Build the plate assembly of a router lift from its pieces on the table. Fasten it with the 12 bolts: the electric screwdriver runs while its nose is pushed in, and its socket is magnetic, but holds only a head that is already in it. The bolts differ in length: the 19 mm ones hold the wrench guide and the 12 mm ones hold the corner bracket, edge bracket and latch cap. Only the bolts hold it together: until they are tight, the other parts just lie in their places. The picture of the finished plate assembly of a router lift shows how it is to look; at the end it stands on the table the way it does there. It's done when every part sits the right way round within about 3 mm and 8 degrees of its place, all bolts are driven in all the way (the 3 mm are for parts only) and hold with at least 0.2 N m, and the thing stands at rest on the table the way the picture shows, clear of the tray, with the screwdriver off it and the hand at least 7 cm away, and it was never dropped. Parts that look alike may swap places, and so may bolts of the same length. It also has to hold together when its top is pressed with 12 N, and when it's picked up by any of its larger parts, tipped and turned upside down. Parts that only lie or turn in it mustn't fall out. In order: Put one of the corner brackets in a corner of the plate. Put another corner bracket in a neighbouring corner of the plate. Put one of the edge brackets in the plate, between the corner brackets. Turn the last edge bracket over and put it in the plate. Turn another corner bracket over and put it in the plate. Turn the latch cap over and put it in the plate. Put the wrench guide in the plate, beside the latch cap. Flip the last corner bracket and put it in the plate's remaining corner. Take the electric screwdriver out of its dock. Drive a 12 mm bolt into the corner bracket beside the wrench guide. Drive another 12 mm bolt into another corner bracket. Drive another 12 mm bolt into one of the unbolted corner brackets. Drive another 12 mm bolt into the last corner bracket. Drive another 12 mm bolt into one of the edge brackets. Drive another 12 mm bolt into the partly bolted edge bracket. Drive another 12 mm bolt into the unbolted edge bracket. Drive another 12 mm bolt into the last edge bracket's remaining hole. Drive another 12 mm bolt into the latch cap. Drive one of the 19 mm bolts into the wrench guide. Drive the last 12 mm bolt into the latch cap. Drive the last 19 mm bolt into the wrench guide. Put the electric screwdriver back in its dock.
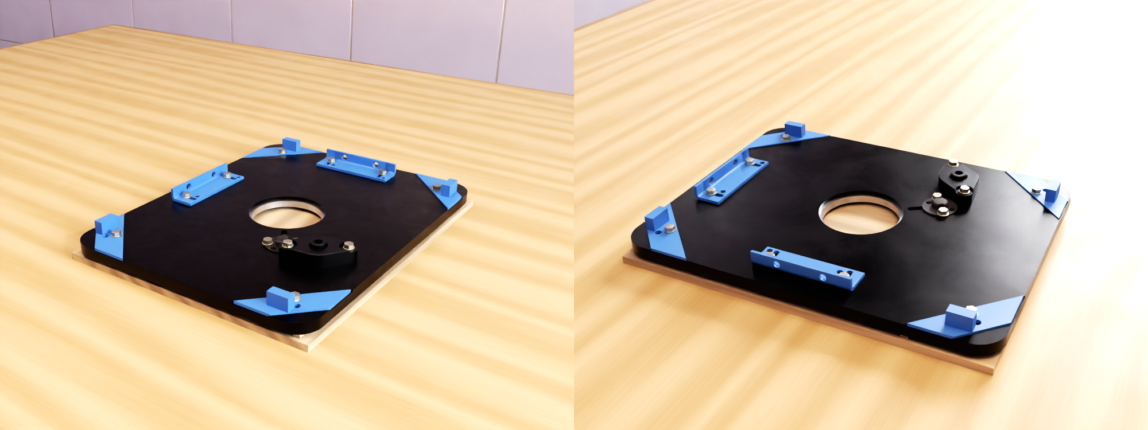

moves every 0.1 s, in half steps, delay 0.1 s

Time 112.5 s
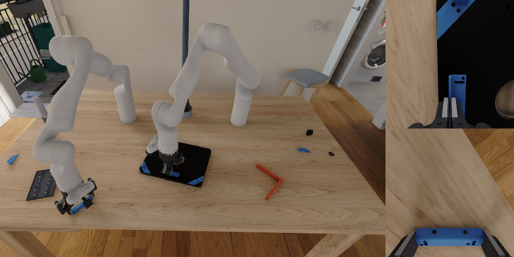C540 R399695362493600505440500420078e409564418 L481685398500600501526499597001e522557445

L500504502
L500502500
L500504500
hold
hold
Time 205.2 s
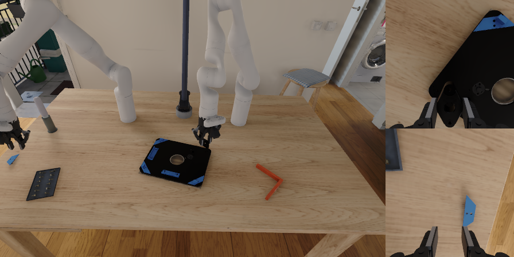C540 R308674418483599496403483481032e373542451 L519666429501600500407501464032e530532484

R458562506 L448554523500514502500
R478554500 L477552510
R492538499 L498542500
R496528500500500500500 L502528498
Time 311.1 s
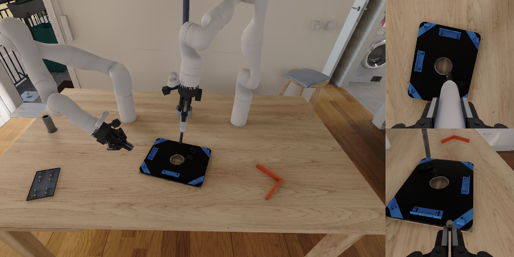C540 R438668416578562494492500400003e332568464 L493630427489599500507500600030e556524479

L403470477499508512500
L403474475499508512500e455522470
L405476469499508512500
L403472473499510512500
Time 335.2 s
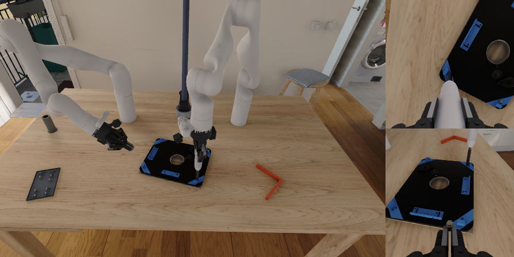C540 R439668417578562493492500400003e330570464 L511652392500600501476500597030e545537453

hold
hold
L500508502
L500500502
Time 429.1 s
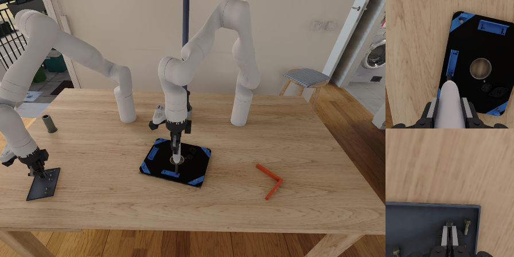C540 R346692395500600500470500595003e377552436 L489647398499600500506500600029e537540455

L500504500
L500504500
L500504500
hold
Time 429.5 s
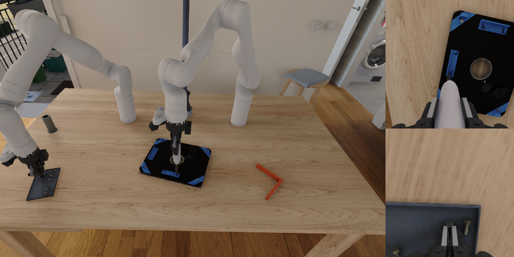C540 R346692395500600500470500595003e377552436 L489648398499600500506500600029e537541454

hold
hold
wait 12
R500490500 L500500500
R500474500 L500502500
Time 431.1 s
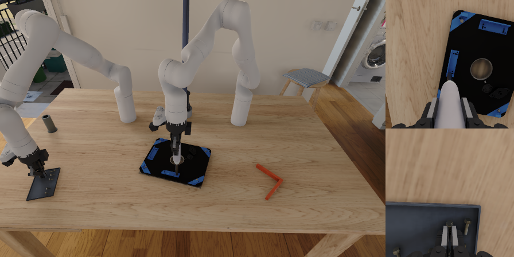C540 R346692395500600500470500595003e377552436 L489649398499600500506500600029e536541454

R504452500498496498500 L500504500
R516436498500486496500
R528440499499476492500 L500504500
R538466498499468490500 L498506500
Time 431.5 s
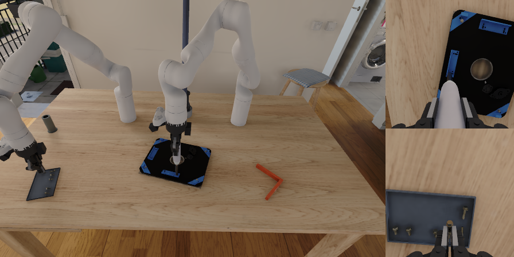C540 R348681395501600499463501593003e379547441 L489649398500600500506500600029e536541454

R543490504497466488500 L498508500
R545496504497464488500 L498510502
R545494504495464488500 L498510502
R545496504495464486500 L498510502500500500500
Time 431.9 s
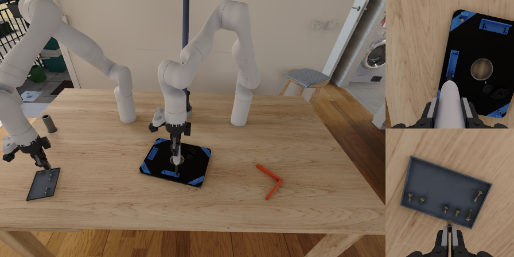C540 R357678395509600498441507581003e377544446 L489650398500600500506500600029e536541454

R543496504493464487500
R541496504493464489500
R540498502493464489500
R538496500493464489500
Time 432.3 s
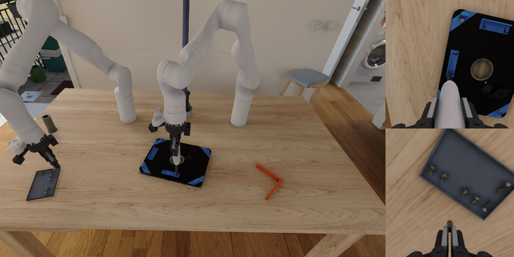C540 R366677396518598497423516562003e374543449 L489650398500600500506500600029e535541454

R540496502491464487500e469504515 L498510500
R543496504491464487500
R543496504489464489500 L500510500
R547494504489466489500 L500512502
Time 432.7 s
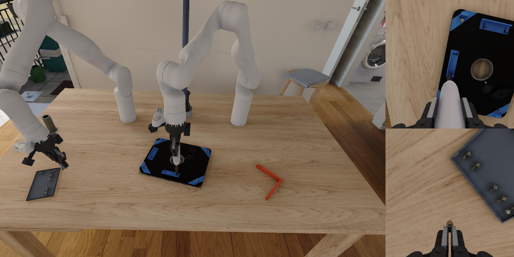C540 R374676396527596497411526538003e369543452 L489650398501600500506500600029e535542454

R543494504487466489500
R543494504487466487500 L500510500
R543496504487466487500
R542496502487466489500 L502510500
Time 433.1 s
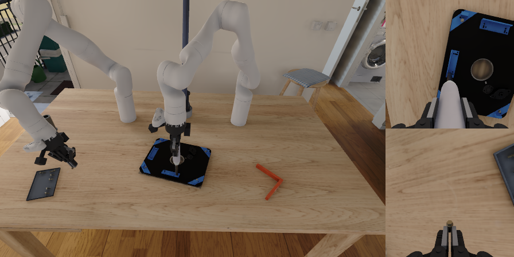C540 R384675397535594496407535512003e365543455 L489650398500600500506500600029e535541454

R542494502485466489500
R542492502485466489500 L502512502
R544494502483466488500
R544496500483468488500 L502512500
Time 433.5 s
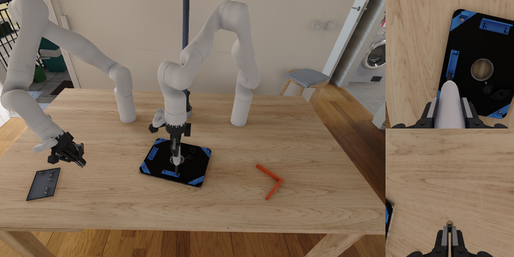C540 R393674397543590496410541485003e361545456 L489651398500600500506500600029e536541454

R542498502483468488500
R544494502481468490500
R545494504481468490500 L500512500
R543496504481470490500 L500514502
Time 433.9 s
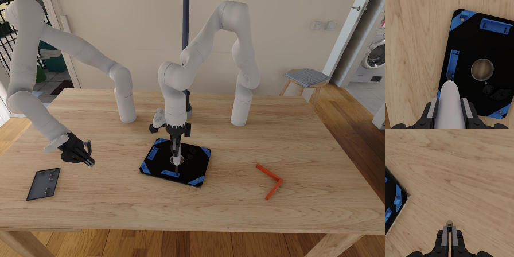C540 R403673397551586495422544455003e354549458 L489651397500600500506500600029e536542453

R540496502479470490500
R543498504479470488500
R540496502477470488500 L500512500
R540496502477470490500
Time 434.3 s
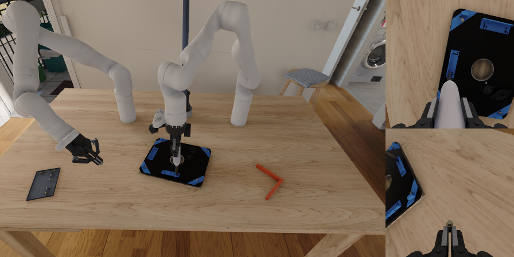C540 R411672398558581494436541436003e350552458 L489651398500600500506500600029e536541453

R542496502477470490500
R543498504477472490500 L500512502
R538496502475474490500
R540492502475474488500 L500514502
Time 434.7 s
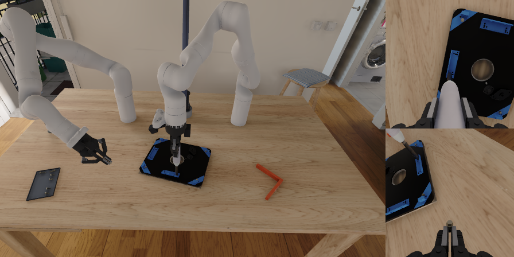C540 R420671398564576494454532417003e344558458 L489651398500600500505500600029e535542453

R542492500475472488500
R542494500473474491500
R544494502473474491500
R545494504473474491500
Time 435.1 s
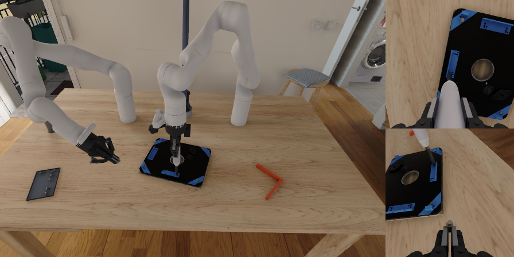C540 R429670398571570493473517405003e337565458 L489651398500600500505500600029e535542453

R539494504477478490500
R530496503481484492500 L500512502
R520498500487488495500 L500506502
R514498499492492497500 L500498500
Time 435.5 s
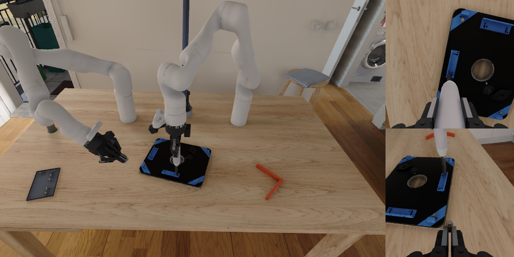C540 R436668399576565493488503401003e333573456 L489651398500600500505500600029e535542453

R508498499496496498500 L502486500
R504498502498498500500 L502474500
L502456502
L500444502
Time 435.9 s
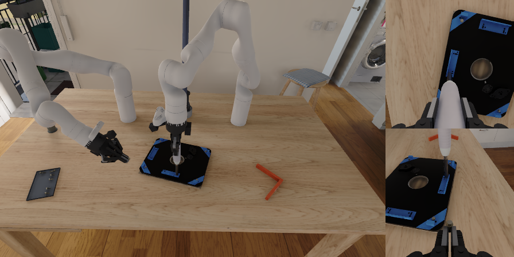C540 R438668399577564494491500400003e332575455 L489648398500600500506500600029e536541454

R500500500 L500456504
L498468500
L498480498
hold
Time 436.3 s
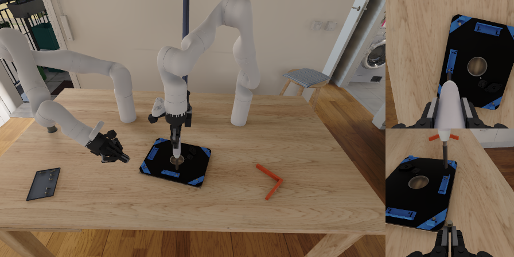C540 R438668399576564494491500400003e332575455 L489639398500600500506500600029e538539456

hold
hold
hold
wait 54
L492492501500502504500
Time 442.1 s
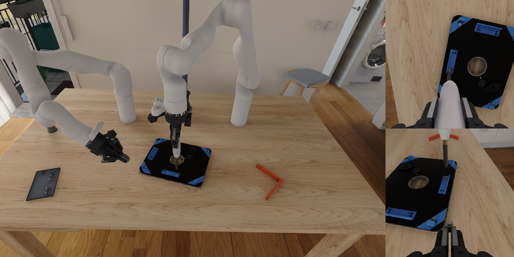C540 R438668399576564494491500400003e332575455 L489639398500600500506500600029e538539456

L482486500499506510500
L466476497498510518500
L454470498498512524500
L441464498501516530500
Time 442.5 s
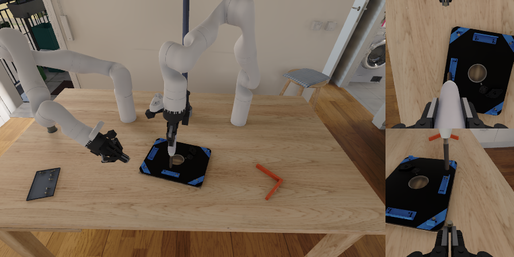C540 R438668399576564494491500400003e332575455 L484636398491600500511501599029e540538456

L435460496499518534500e526494496
L437458496499518534500
L437456496499518534500
L441462496499516530500
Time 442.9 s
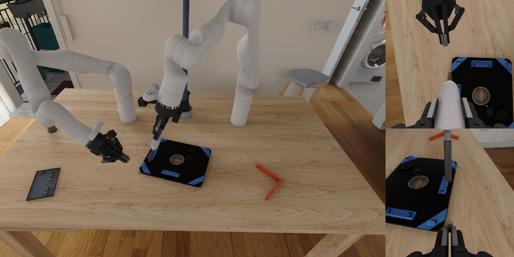C540 R438668399576564494491500400003e332575455 L469627397466594502524506597029e547536454

L450476499501512526500
L462498502500508518500
L476510500
L488516501500502504500
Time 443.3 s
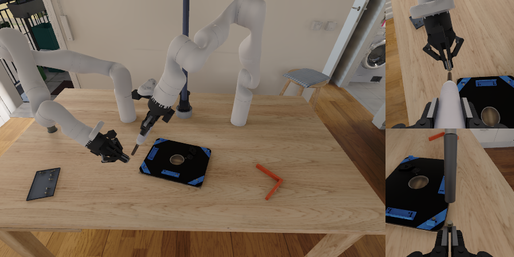C540 R438668399576564494491500400003e332575455 L462624397454589504529510595029e549537452

L492514503
L498508498
L498504500
L500502500
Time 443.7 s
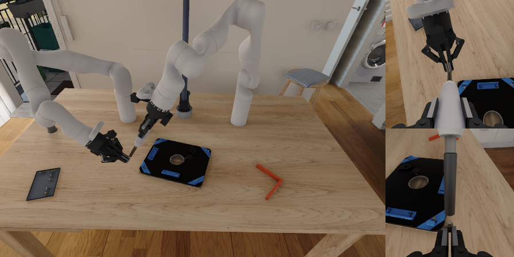C540 R438668399576564494491500400003e332575455 L460627397453588505530510595029e548538450

hold
hold
hold
hold
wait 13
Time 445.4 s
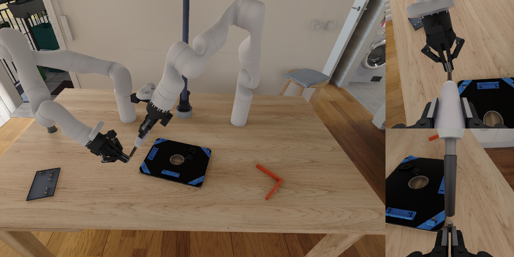C540 R438668399576564494491500400003e332575455 L460627397453588505530510595029e548538450

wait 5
L498502500
L496506500
L496510500
R500498500 L496508500
L496506498
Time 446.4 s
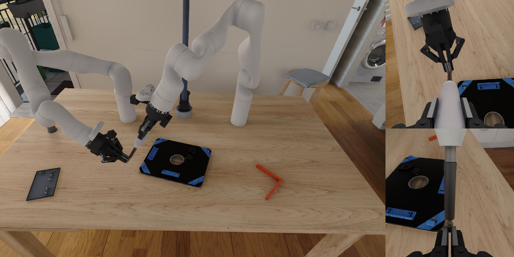C540 R438668399576564494491500400003e332575455 L460629397453588505530510595029e547539450

L496504498
L498504500
hold
L500502500
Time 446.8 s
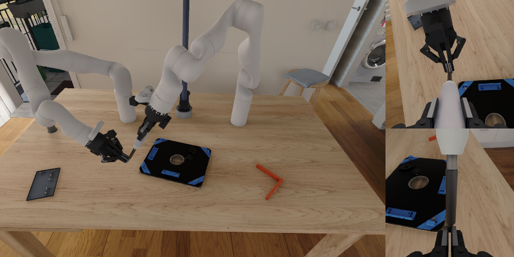C540 R438668399576564494491500400003e332575455 L459630397453588505530510595029e547539449

hold
L498502500
L500504500
L500506502
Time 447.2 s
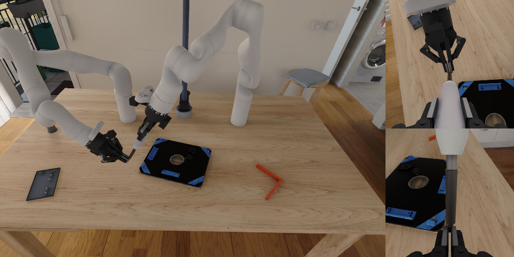C540 R438668399576564494491500400003e332575455 L459630397453588505530510595029e547540449

L498506502
hold
hold
hold
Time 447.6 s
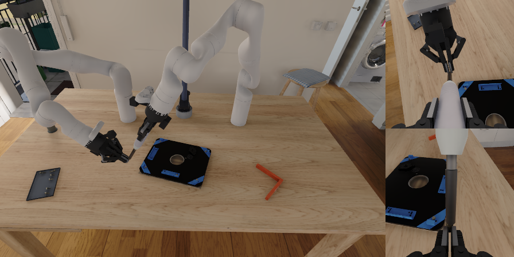C540 R438668399576565494491500400003e332575455 L459631397453588505530510595029e547539449

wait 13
L500502502
L502498502
L502496502
hold
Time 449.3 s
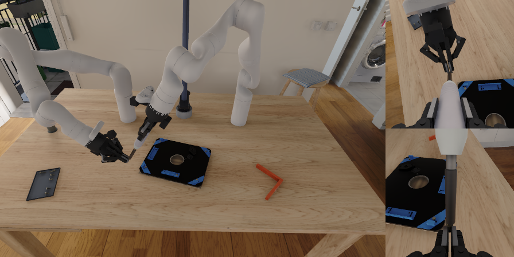C540 R438668399576564494492500400003e332575455 L459630398453588505530510595029e547539449

hold
hold
L500502500
hold
L500502502
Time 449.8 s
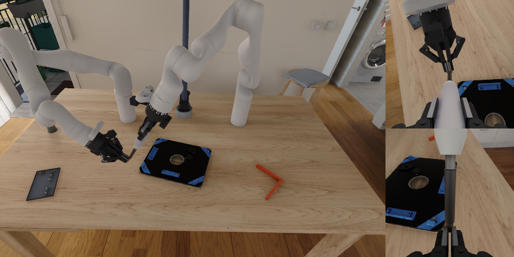C540 R438668399576564494491500400003e332575455 L459630398453588505530510595029e547539450

hold
L498500500
hold
hold
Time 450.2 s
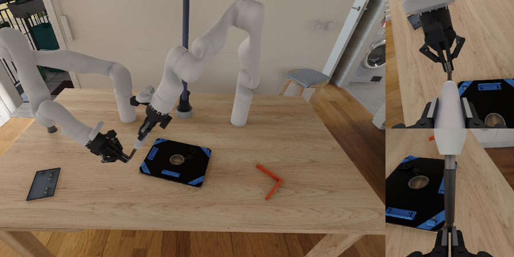C540 R438668399576564494491500400003e332575455 L459630398453588505530511595029e547539450

hold
hold
L498502500
L496504500
hold
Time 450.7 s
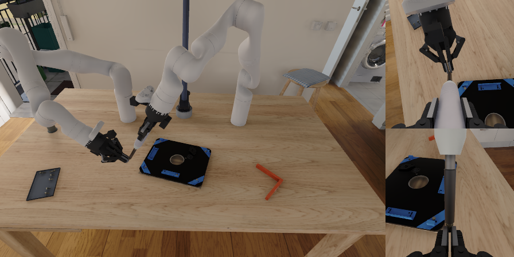C540 R438668399576564494491500400003e332575455 L459630398453588505530510595029e547539449

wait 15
L498502500
L500500500
L500496500
L502496500
hold
L498500500
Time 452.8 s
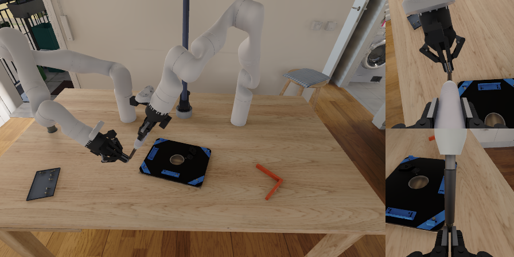C540 R438668399576564494491500400003e332575455 L459630398454588505530510595029e547539449

hold
hold
L500500502
hold
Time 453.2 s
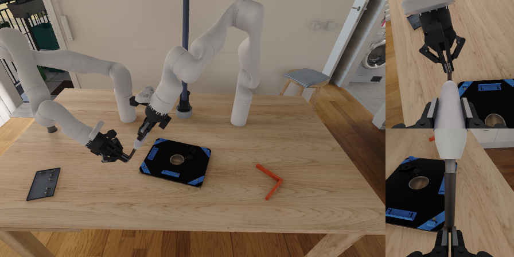C540 R438668399576564494492500400003e332575455 L459631398453588505530510595029e547539449

L500496500
hold
L500496498
L500498498
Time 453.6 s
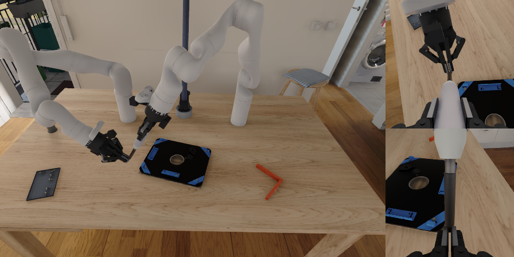C540 R438668399577564494492500400003e332575455 L459631398453588505530511595029e547539450

hold
hold
L500500500
L500502500
hold
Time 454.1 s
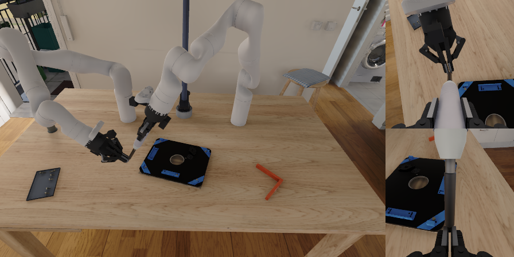C540 R438668399576564494491500400003e332575455 L459631398453588505530510595029e547540449

hold
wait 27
R500500500500500500514
R500500500500500500507
hold
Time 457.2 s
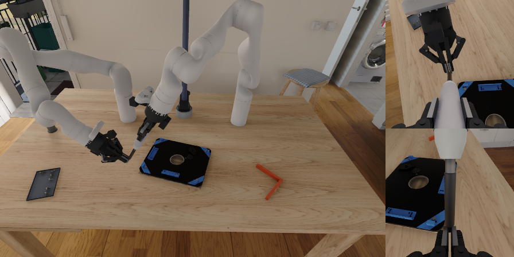C540 R438668399576564494491500400003e332575455 L459631398453588505530510595029e547540449

R500500500
R496498500 L502492500
R484488502 L510480499
R466478499502502500500 L520474500500500496500
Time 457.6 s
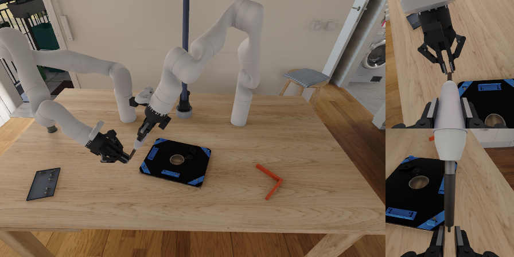C540 R437668399576564494492500400013e332575455 L459631398454588505530510595029e547540449

R447468497508508501500 L528486503498500484500
R443470495516514502500 L531504511497500474500
R453486492523518506500 L533516513497500468500
R465504493527522507500 L535520511495500464500
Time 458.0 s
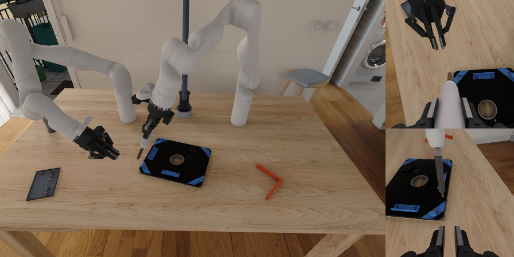C540 R427662399575566493484508402013e332569462 L465629399465594504531507595029e545538452

R469508493529524507500 L535526509497500464500
R467508493529524507500 L531530511497500464500
R469508493527524507500 L531536509495500466500
R469508491527526507500 L523542512496500474500
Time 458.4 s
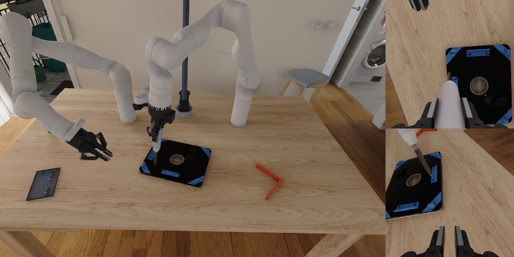C540 R419664397570572495465528411013e338562462 L473636401493600501532502595029e534542454

R467508491527526507500 L515546507498500484500
R465510491527526509497 L508542501
R465508489525526510500 L502528500
R469506489525526510500 L502516500
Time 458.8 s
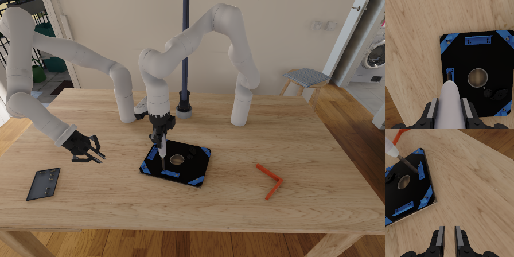C540 R413665396565576496449540424013e342558460 L475644402500600500532500595029e530544454

R469508491525528510500 L502512500
R471508493525528508500 L500506500
R469508489523528508500 L500502502
R467508489523528510500 L500500502
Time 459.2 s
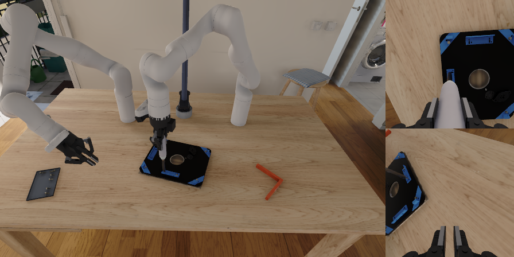C540 R406667394560580497433549445010e348554458 L475646402500600500532500595029e530545453

R467508489523530510500
R467506491521530510500
R467506491521530510500
R469506491521530510500
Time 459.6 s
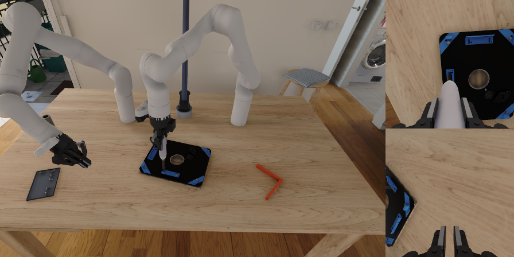C540 R399668391554584498420551469010e353552455 L475647402500600500532500595029e530545453

R467508489521530510500
R469508489519530510500
R469508489519530510500
R467506491519532510500
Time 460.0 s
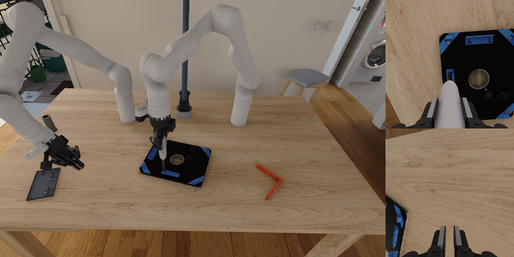C540 R392670389548588500413548495010e358550452 L475647402500600500532500595029e530544453

R467508491519532510500
R469508491517532510500
R471510493517532510500
R467510493517532510500
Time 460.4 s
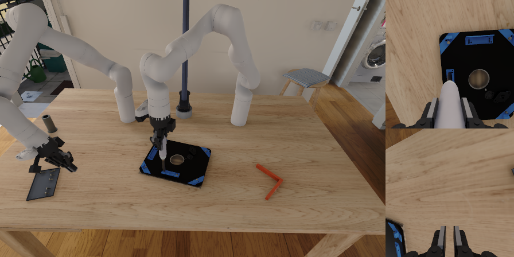C540 R386672388542591501412541522010e362550448 L475647402500600500532500595029e530544453

R467508491517532510500
R467508489515532513500
R469508489515534513500e515504485
R469508489513534511500
